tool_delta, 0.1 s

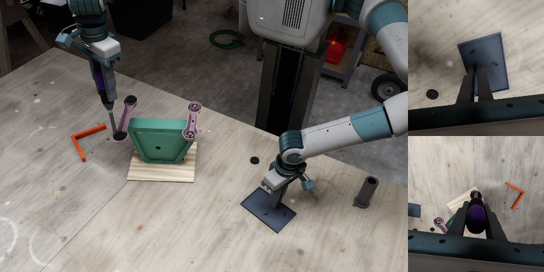R -254 606 783, -1 100 0, -75 -1 66, 33. L 224 950 683, -3 100 6, -79 1 -61, 7. Base. Camera 976, 0 70 72, 100 0 0

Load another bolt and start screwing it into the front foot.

R500500499500500500490 L501499506499502497501 B500500500
